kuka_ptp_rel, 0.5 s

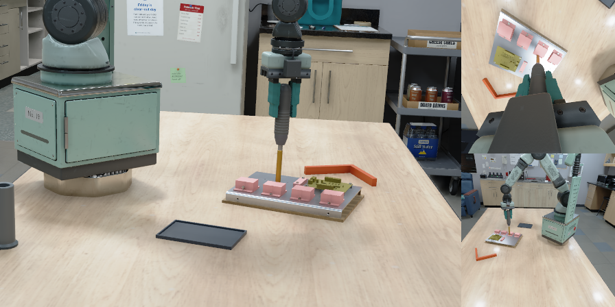R joints -44 33 -3 111 3 36 64, 332 270 201, -1 0 -100, -41 -91 1, 31. Camera 1439 -890 502, -71 66 -24, 67 74 4

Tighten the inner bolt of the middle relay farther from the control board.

PTP_REL {A1 -0.08, A2 0.26, A3 0.00, A4 -0.10, A5 0.02, A6 -0.15, A7 0.07}
GRIP(0.0)
